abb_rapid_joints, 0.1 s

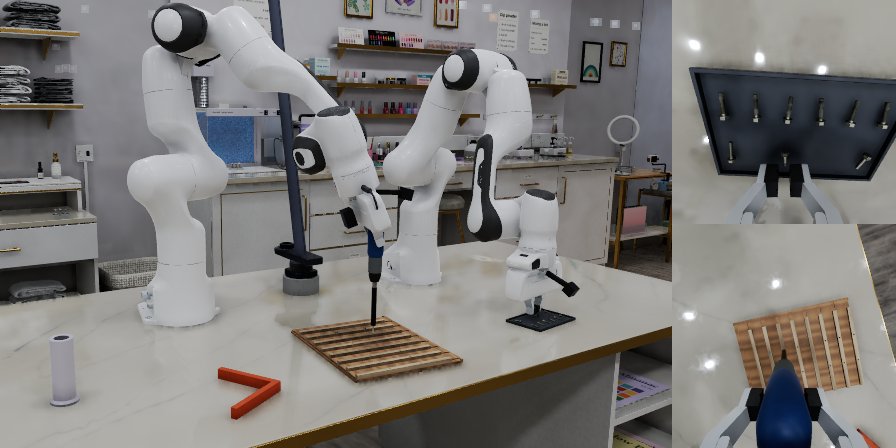R joints 19 -10 19 151 34 25 -61, 428 -69 229, 11 33 -94, 94 -33 -1, 34. L joints -10 23 6 148 -14 10 -161, 490 370 23, 0 0 -100, 18 -98 0, 9. Camera 1574 -923 509, -82 54 -17, 55 84 1
T_ROB_R: MoveAbsJ [19.5,-9.6,19.3,150.8,34.1,24.7,-61.2], vmax, fine, tool0;
T_ROB_R: g_MoveTo 34.5;
T_ROB_L: MoveAbsJ [-9.7,22.6,5.7,147.7,-13.7,9.9,-160.8], vmax, fine, tool0;
T_ROB_L: g_MoveTo 9.4;

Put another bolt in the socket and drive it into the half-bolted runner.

T_ROB_R: MoveAbsJ [19.5,-9.6,19.4,150.8,34.0,24.7,-61.1], vmax, fine, tool0;
T_ROB_R: g_MoveTo 0.4;
T_ROB_L: MoveAbsJ [-9.3,23.2,5.4,147.6,-14.0,9.4,-160.4], vmax, fine, tool0;
T_ROB_L: g_MoveTo 9.7;
